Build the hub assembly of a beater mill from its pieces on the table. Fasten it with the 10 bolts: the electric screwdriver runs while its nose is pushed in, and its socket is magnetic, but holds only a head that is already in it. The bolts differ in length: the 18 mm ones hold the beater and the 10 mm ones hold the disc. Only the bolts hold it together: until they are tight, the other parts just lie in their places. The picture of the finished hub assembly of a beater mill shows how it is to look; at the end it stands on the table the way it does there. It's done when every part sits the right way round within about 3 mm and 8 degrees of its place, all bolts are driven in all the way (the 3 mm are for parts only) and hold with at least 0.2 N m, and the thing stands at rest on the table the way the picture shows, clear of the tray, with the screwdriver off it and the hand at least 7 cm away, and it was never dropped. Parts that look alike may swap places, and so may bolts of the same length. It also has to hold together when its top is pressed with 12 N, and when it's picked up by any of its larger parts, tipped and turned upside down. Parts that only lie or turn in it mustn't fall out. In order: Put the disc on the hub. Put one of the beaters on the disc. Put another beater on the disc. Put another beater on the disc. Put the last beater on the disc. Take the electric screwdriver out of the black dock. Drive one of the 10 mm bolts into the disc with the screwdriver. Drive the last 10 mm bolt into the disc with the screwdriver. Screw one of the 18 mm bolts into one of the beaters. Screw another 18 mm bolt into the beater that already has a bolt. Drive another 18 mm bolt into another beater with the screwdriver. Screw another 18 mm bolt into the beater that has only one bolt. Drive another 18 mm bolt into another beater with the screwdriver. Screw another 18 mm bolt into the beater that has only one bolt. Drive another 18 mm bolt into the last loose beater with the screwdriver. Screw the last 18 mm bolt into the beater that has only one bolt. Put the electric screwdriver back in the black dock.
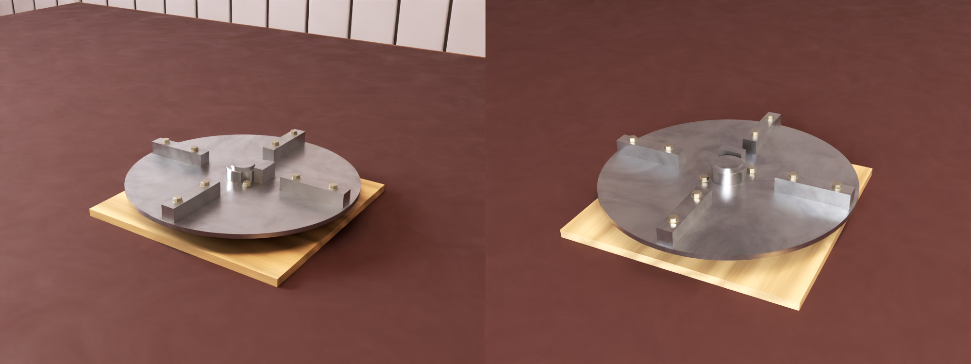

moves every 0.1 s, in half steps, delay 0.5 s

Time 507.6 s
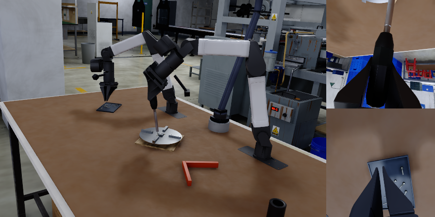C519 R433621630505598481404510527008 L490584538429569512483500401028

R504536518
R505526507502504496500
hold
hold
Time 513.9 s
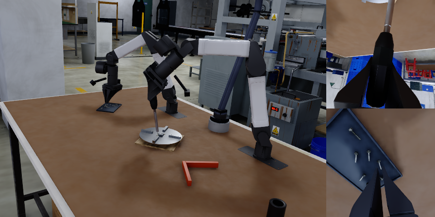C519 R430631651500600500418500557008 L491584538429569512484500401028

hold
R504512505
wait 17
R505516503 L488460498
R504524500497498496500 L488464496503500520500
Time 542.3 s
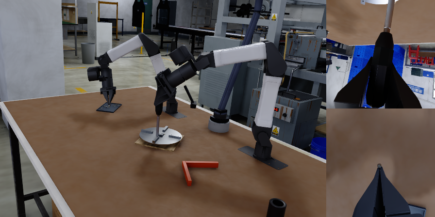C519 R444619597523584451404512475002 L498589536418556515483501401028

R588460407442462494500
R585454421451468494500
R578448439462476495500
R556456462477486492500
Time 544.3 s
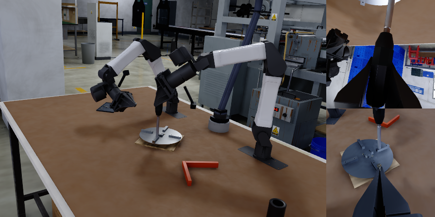C519 R476603561560539430431480430002 L498590536418556515483501401028

L569630480488502446500
hold
hold
L569630480
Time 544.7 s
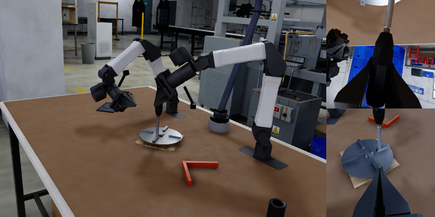C519 R476603561560539430431480430002 L498590536418556514483501401028

hold
hold
hold
hold
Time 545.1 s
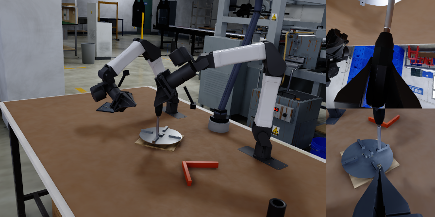C519 R476603561560539430431480430002 L498590536418556515483501401028

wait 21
L560610485489500453500
L532550492493500476500
L505486498496500500500
L485434499500500521500
L470392500503500538500
L463360505506500548500
L461344504506500553500
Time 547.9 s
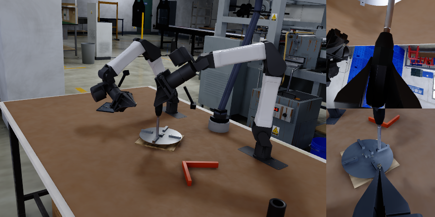C519 R476603561560539430431480430002 L497589537418555515483501401028

L464356504505500546500
L468378501505500537500
L474418498506498523500
L489454499504500509500
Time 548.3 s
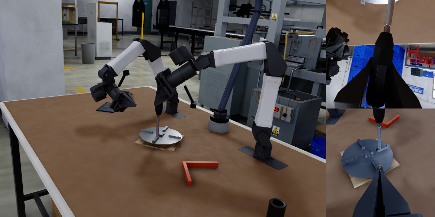C519 R476603561560539430431480430002 L497587536417554514483500401028

L494422506504506514500
L487376525506512528500
L475360550509524550500
L476360571513534566500
L486358590515542578500
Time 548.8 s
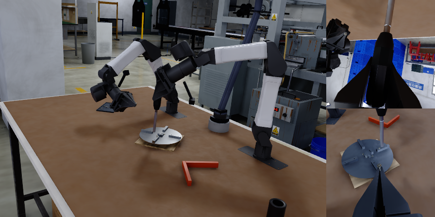C519 R476603561560539430431480430002 L496583536416552515483500401028

L498364594514542580500
L500398581512536567500
L495434561508526552500
L492456536
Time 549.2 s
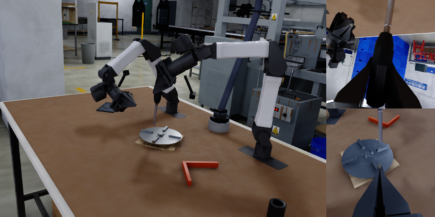C519 R476603561560539430431480430002 L495572541413544523475501403028

L490462519504506527500
L490462510
hold
hold
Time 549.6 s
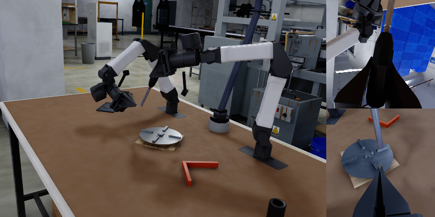C519 R476603561560539430431480430002 L493561555411513544455496411028

hold
hold
hold
hold
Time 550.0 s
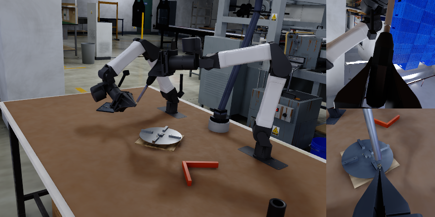C519 R476603561560539430431480430002 L492561557412507547453494412028

hold
hold
hold
L496462507
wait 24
R504484497495502497500
R502478496491502495500
R503474495490500493500 L497466505503500515500
R502474492490498493500 L496472503503500511500
R498478490493498492500 L497474501
R498480490493500492500
R503480490 L498472504
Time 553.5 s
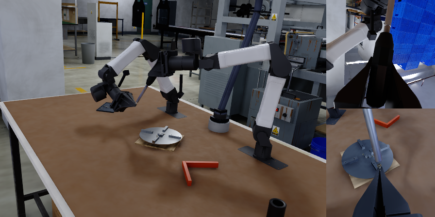C519 R476602560560538429431480431002 L492561557412507547453494412028

R507480490494502494500 L500466504502502513500
R510480490 L500460504504502514500
R510484490496502495500 L501452507505504516500
R512484490 L502450508507504517500
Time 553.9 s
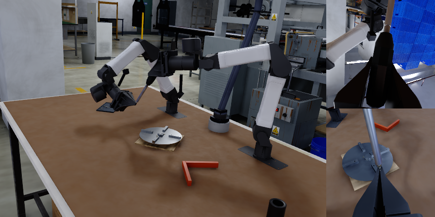C519 R476601560561535429432479430002 L492561557412506547453494412028

R512484490495500497500 L502450510
R511486492499500502500 L500452509
R512486495507500508500 L500458509506504514500
R514482496511502513500 L498470508503504511500
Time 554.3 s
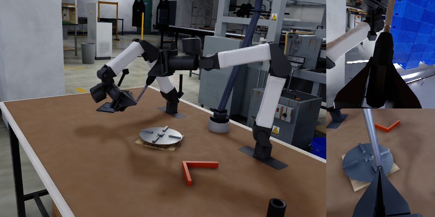C519 R476601560562534429431480430002 L492560557412506547453494412028

R512474495510502515500 L497486505503502506500
R512472495506502510500 L497490505503502504500
L496490507
hold
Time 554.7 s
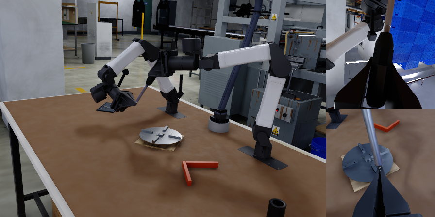C519 R477601560561536429431480431002 L492561557412506547453494412028

hold
hold
hold
hold
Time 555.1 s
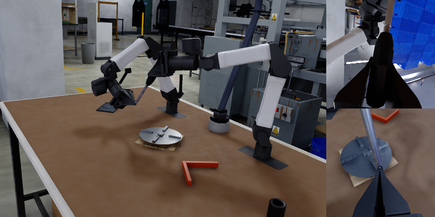C519 R477601560556547432432480430002 L492561557412507546453494412028

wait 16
R512470495 L495496504501502503500
R515458492490500493500 L497522501499502493500
R520444488485502490500 L498554499496500482500
R526428485481502485500 L504586502494502472500
R532414483476500481500 L507610504492502464500
R533412481 L505608507
R532416483 L502594508494504469500
R520444488483500489500 L500550504497502485500
R510472494489500494500 L499506502500500500500
